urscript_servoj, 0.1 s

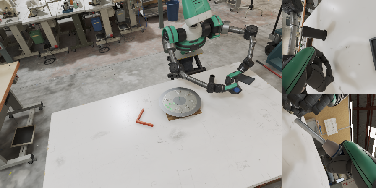R joints 69 10 -47 51 118 -41 -116, 718 77 60, 60 53 -59, -18 81 55, 0, tips 35 64 102, 20 37 69, 5 36 69, -9 32 64, -22 30 62. L joints 99 50 -101 91 129 -46 -111, 568 105 11, 45 -25 -86, 49 87 0, 0, tips 18 -40 106, 19 -52 108, 7 -45 63, -10 -43 56, -22 -42 51. Torso joints 152. Base. Camera 1562 -770 1064, -75 12 -66, 26 96 -13
servoj([1.1971, 0.1666, -0.8209, 0.8913, 2.0666, -0.7187, -2.0263]) # right
rq_move(255) # right
set_thumb([0.035, 0.064, 0.102]) # right
set_index([0.020, 0.037, 0.069]) # right
set_middle([0.005, 0.036, 0.069]) # right
set_ring([-0.009, 0.032, 0.064]) # right
set_little([-0.022, 0.030, 0.062]) # right
servoj([1.7265, 0.8787, -1.7614, 1.5960, 2.2579, -0.8086, -1.9307]) # left
rq_move(255) # left
set_thumb([0.018, -0.040, 0.106]) # left
set_index([0.019, -0.052, 0.108]) # left
set_middle([0.007, -0.045, 0.063]) # left
set_ring([-0.010, -0.043, 0.056]) # left
set_little([-0.022, -0.042, 0.051]) # left
set_torso([0.152])
set_base([0.000, 0.000, 0.0000])

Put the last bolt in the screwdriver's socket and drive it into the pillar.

servoj([1.1705, 0.1739, -0.8335, 0.9328, 2.0503, -0.6904, -2.0086]) # right
set_thumb([0.034, 0.066, 0.102]) # right
set_index([0.021, 0.044, 0.056]) # right
set_middle([0.005, 0.043, 0.057]) # right
set_ring([-0.010, 0.041, 0.056]) # right
set_little([-0.022, 0.039, 0.050]) # right
servoj([1.7126, 0.8840, -1.7691, 1.6230, 2.2333, -0.7425, -1.9029]) # left
set_thumb([0.018, -0.044, 0.104]) # left
set_index([0.020, -0.047, 0.104]) # left
set_little([-0.021, -0.042, 0.051]) # left
set_base([0.000, 0.000, 0.0001])
